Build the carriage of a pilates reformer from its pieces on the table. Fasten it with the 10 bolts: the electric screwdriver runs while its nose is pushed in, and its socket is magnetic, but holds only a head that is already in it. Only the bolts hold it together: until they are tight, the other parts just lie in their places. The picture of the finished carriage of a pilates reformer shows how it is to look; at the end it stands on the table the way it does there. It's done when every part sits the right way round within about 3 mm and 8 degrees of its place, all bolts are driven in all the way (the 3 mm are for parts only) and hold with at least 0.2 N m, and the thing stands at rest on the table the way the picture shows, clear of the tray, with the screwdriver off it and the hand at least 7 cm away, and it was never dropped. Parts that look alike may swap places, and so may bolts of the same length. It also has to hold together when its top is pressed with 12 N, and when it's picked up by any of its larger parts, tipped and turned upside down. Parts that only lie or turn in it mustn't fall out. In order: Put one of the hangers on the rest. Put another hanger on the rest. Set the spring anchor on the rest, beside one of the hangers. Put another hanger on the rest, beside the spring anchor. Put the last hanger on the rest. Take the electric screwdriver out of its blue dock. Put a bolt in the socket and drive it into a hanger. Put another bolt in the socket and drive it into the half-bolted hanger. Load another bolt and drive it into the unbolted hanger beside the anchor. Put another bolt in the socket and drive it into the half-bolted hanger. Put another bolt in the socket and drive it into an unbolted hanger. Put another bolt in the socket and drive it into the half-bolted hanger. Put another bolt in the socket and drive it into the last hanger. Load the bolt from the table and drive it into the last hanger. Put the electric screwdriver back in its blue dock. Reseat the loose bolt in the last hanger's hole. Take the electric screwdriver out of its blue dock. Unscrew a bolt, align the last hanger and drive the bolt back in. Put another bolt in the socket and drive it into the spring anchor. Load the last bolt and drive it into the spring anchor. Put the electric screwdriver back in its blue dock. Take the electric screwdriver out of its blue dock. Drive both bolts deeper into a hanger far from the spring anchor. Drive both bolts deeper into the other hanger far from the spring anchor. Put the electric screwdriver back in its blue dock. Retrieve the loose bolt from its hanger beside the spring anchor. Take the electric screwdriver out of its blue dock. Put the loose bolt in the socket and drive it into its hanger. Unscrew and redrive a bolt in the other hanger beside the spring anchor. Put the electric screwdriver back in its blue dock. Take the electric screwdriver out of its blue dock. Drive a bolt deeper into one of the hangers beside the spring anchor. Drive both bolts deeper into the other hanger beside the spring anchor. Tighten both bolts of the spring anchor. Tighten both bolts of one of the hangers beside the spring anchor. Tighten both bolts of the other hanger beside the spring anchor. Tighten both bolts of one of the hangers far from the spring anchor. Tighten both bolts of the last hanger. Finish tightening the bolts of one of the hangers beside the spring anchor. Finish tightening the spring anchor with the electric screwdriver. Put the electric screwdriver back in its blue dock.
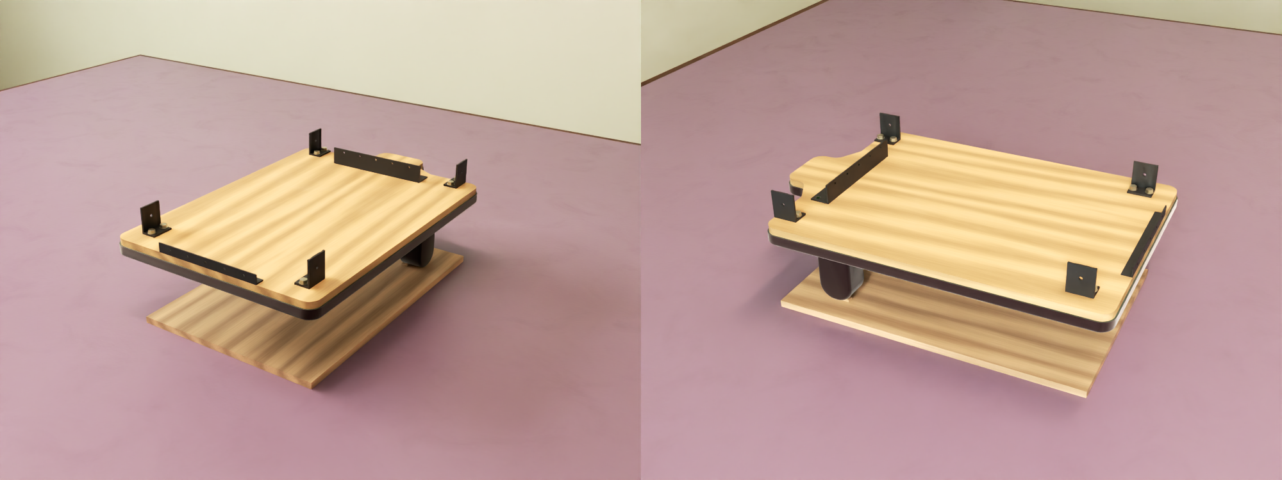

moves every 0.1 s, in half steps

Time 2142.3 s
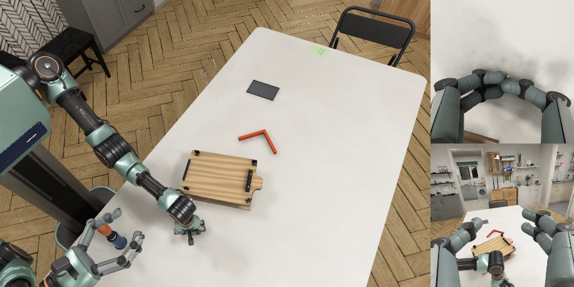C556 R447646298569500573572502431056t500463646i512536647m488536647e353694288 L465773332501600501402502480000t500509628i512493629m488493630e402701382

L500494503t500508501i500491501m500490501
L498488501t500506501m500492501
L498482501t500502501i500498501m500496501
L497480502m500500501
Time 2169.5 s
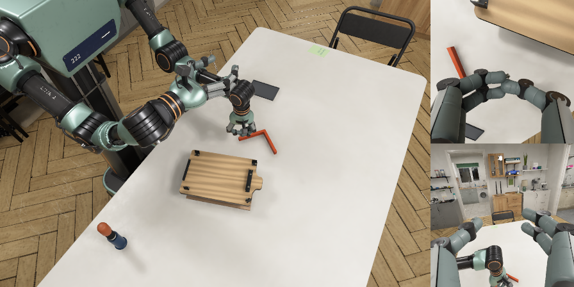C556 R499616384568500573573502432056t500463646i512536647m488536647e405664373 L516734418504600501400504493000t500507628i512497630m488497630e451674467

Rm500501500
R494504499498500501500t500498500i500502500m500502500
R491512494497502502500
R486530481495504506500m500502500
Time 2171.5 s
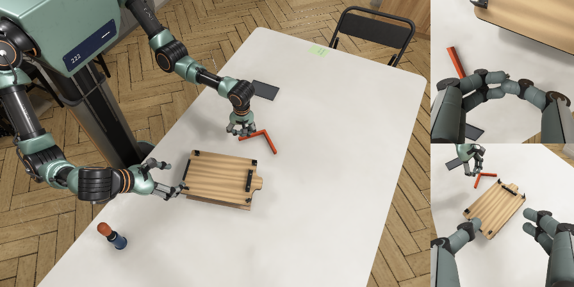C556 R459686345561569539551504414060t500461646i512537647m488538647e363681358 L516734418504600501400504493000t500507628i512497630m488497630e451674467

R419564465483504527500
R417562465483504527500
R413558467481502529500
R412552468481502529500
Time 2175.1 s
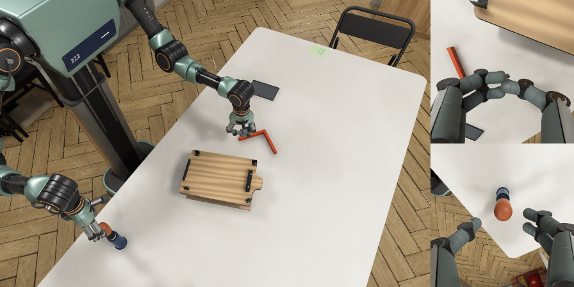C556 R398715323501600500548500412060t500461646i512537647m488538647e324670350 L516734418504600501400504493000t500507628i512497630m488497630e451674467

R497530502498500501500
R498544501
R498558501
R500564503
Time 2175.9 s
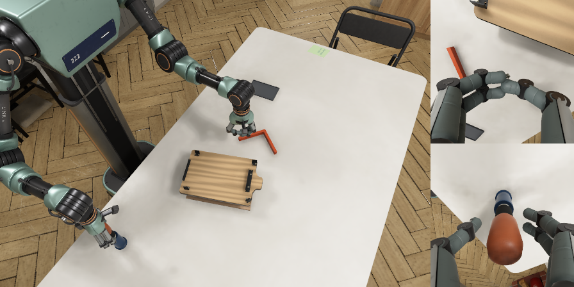C556 R398737323500600500548500412060t500461646i512537647m488538647e328681361 L516734418504600501400504493000t500507628i512497630m488497630e451674467

R498530501
R498520501
R498512501
R500504503
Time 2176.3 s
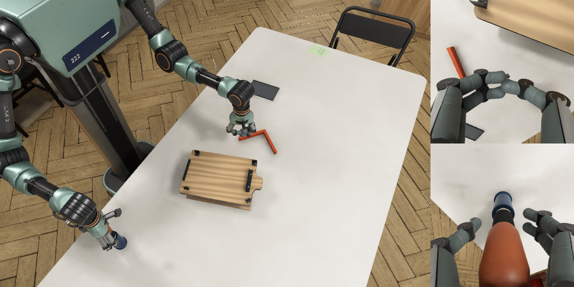C556 R398742323500600500548500412060t500461646i512537647m488538647e329683363 L516734418504600501400504493000t500507628i512497630m488497630e451674467

hold
hold
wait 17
R500498503t500503500i500497500m500497500
R500500503498500501500t500505500i500495500m500495500
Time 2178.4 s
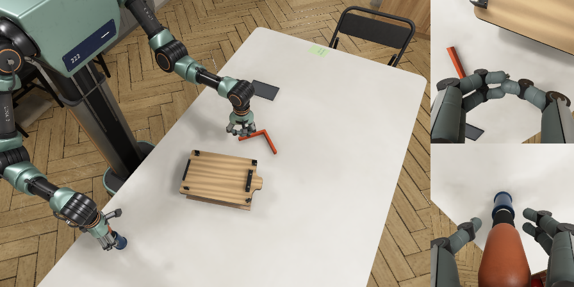C556 R398743323500600500548500412058t500462646i512536647m488537647e329683363 L516734418504600501400504493000t500507628i512497630m488497630e451674467

R498502501498500504500t500505500i500495500m500495500
R498504501t500505500i500496500m500495500
R501504502500500503500t500506498i500496499m500496499
R501504502t500513497i500490498m500490498
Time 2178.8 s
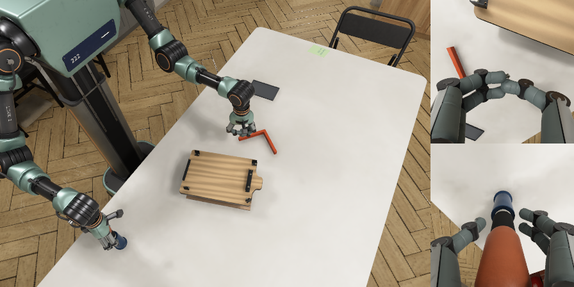C556 R398744322498600499548500412045t500469645i512531646m488531646e331684364 L516734418504600501400504493000t500507628i512497630m488497630e451674467

R500504503498500501500t500501500i500499500m500499500
R498504501t500497501
hold
R498504501
hold
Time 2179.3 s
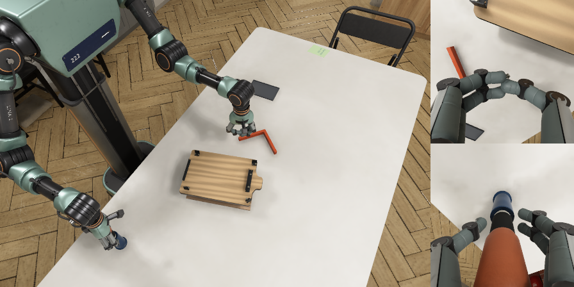C556 R398744322498600499548500412045t500469645i512530646m488530646e332685365 L516734418504600501400504493000t500507628i512497630m488497630e451674467

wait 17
Rt500505500i500495500m500495500
hold
Rt500505500i500495500
Rt500505500i500495500m500495500
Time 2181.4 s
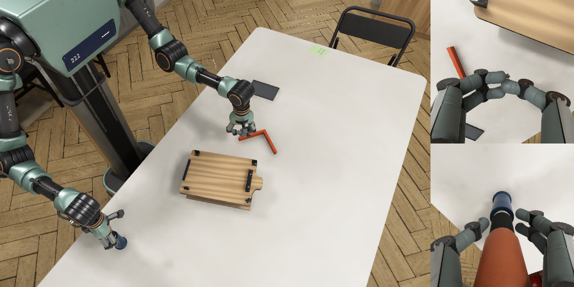C556 R398744322498600499548500412036t500473645i512526646m488526646e332685365 L516734418504600501400504493000t500507628i512497630m488497630e451674467

Rt500505500i500495500m500495500
Rt500505500i500495500
Rt500505500i500495500m500495500
Rt500499500i500495500m500495500
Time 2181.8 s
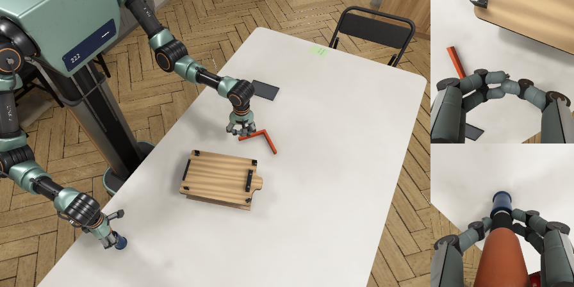C556 R398744322498600499548500412026t500478646i512521646m488521646e332685365 L516734418504600501400504493000t500507628i512497630m488497630e451674467

Rt500499500i500495500
Ri500495500m500495500
Ri500501500m500495500
Rt500509497i500494498m500494498
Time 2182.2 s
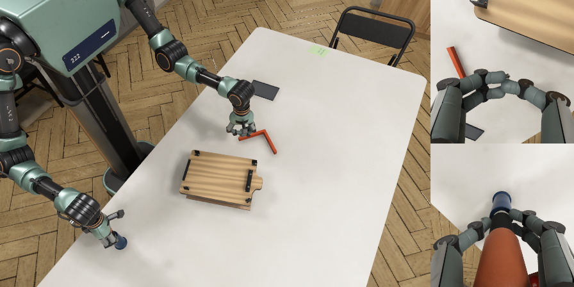C556 R398744322498600499548500412024t500476646i512518647m488517647e332685365 L516734418504600501400504493000t500507628i512497630m488497630e451674467

Rt500522491i500484494m500486494
Rt500532484i500475489m500477489
Rt500533483i500475488m500475488
Ri500475488m500475488
hold
R497502502
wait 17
R497498502
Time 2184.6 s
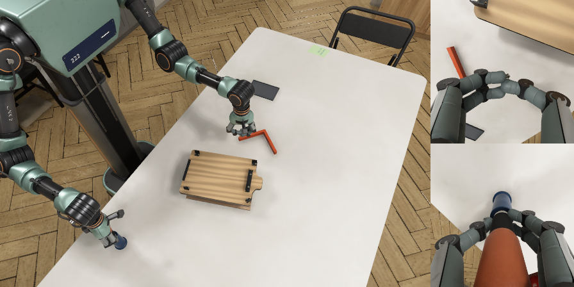C556 R398745322498600499548500412019t500480645i512516646m488516646e332685365 L516734418504600501400504493000t500507628i512497630m488497630e451674467

R497492502
R497480502
R497464502m500474487
R498444504
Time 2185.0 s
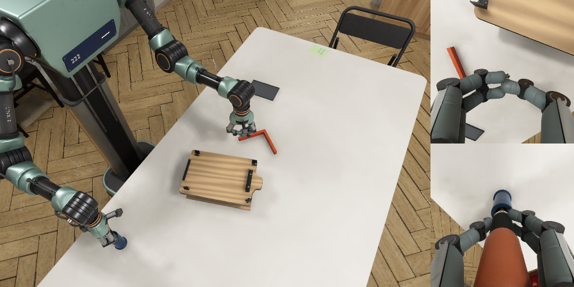C556 R398740322498600499548500412019t500480645i512516646m488516646e331684364 L516734417504600501400504493000t500507628i512497630m488497630e451674467

R498434504
R500424503
R500424503
R501428502
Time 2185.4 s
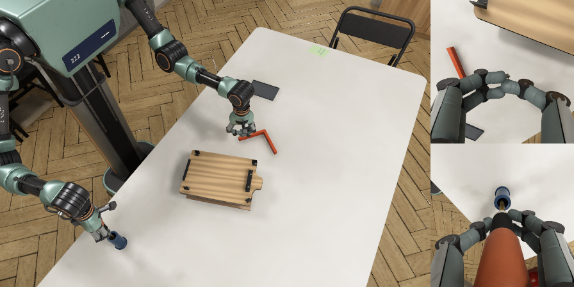C556 R398726322498600499548500412019t500480645i512516646m488516646e328678357 L516734417504600501400504493000t500507628i512497630m488497630e451674467

R501438502
R501450502
R500458503
R497470502 L498498504
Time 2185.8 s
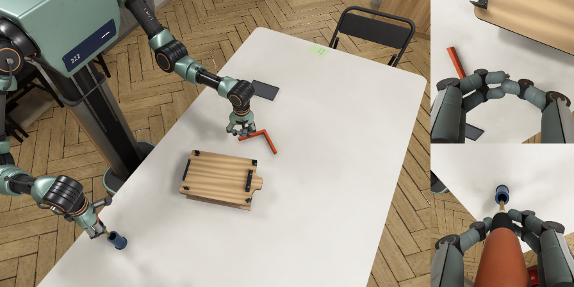C556 R398717322498600499548500412019t500480645i512516646m488516646e327674353 L516734417504600501400504493000t500507628i512497630m488497630e451674467

R497482502
R500490503
R500494503
hold
hold
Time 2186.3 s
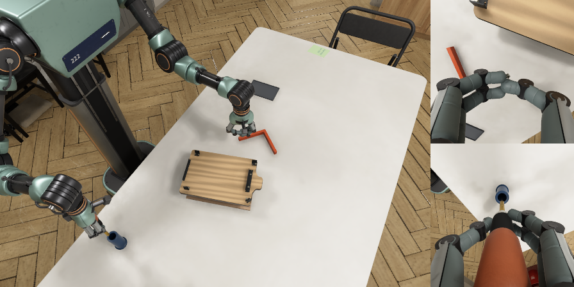C556 R398716322498600499548500412019t500480645i512516646m488516646e327673352 L516734418504600501400504493000t500507628i512497630m488497630e451674467

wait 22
Ri500474488
hold
hold
hold
hold
hold
hold
hold
hold
hold
hold
hold
hold
Rt500531484
hold
hold
hold
hold
hold
hold
hold
hold
hold
hold
hold
hold
hold
hold
hold
hold
hold
hold
hold
R498490504
R500480503
R500470503
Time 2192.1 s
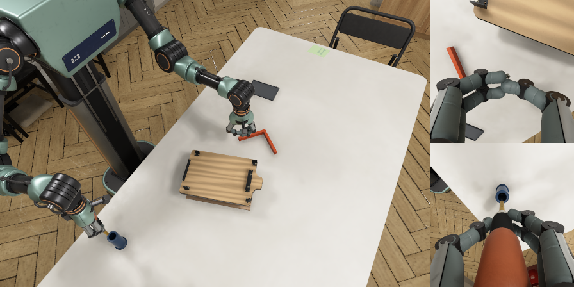C556 R398714322498600499548500412019t500480645i512515646m488516646e327672351 L516734418504600501400504493000t500507628i512497630m488497630e451674467

R498466504
R498468504
R498472504
R500482503
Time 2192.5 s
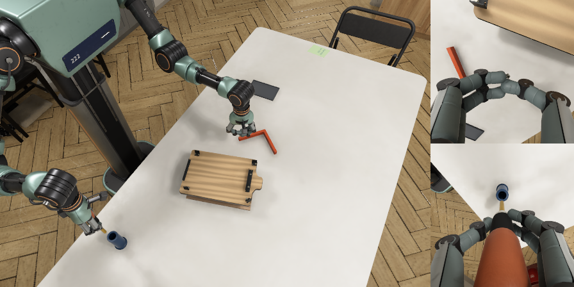C556 R398708322498600499548500412019t500480645i512515646m488516646e327670349 L516734418504600501400504493000t500507628i512497630m488497630e451674467

hold
hold
R498496504
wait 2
B501505500
